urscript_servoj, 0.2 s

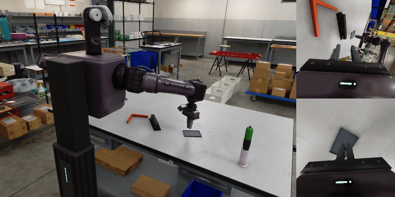R joints 72 44 -84 68 -78 -9 137, 555 -308 58, 1 1 -100, 41 91 1, 6. L joints 77 82 -109 123 -12 13 -30, 435 137 170, 37 -78 -50, 22 -45 86, 32. Torso joints 727. Base. Camera -654 -758 719, 79 51 -35, 55 -84 2
servoj([1.2607, 0.7657, -1.4680, 1.1871, -1.3644, -0.1640, 2.3858]) # right
rq_move(241) # right
servoj([1.3425, 1.4294, -1.8997, 2.1533, -0.2018, 0.2263, -0.5255]) # left
rq_move(181) # left
set_torso([0.727])
set_base([0.000, 0.000, 0.0000])

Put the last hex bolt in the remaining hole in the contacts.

servoj([1.2629, 0.8192, -1.4706, 1.2979, -1.3318, -0.1689, 2.2285]) # right
rq_move(255) # right
set_base([0.000, 0.000, 0.0002])
